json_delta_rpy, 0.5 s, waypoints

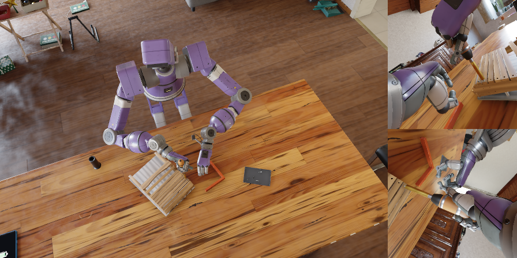R 583 -91 964, 91 -17 -37, 16 99 -4, 0, tips 66 96 79, 21 31 75, 5 28 62, -11 27 54. L 555 7 866, 40 -23 -89, -77 44 -46, 3, tips 17 -34 107, 18 -60 107, 6 -43 74, -10 -40 66. Base. Camera 1222 -160 2397, -52 12 -84, 34 94 -7

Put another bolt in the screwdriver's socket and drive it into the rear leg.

{"right": {"position": {"x": 0.3, "y": -0.9, "z": -4.6}, "rotation": {"roll": -0.1, "pitch": -0.2, "yaw": -0.2}, "thumb": {"thumb_x": -1.4, "thumb_y": -0.1, "thumb_z": 1.2}, "index": {"index_x": -0.4, "index_y": 0.3, "index_z": -5.5}, "middle": {"middle_x": 0.5, "middle_y": 2.1, "middle_z": -2.7}, "ring": {"ring_x": -0.1, "ring_y": 2.6, "ring_z": -3.8}}, "left": {"position": {"x": 0.3, "y": 0.0, "z": -0.1}, "thumb": {"thumb_x": -0.1, "thumb_y": -0.1, "thumb_z": 0.0}, "index": {"index_x": -0.6, "index_y": 0.1, "index_z": -0.2}, "middle": {"middle_x": -0.3, "middle_y": 0.1, "middle_z": -0.6}, "ring": {"ring_x": 0.0, "ring_y": 0.1, "ring_z": -0.5}}}
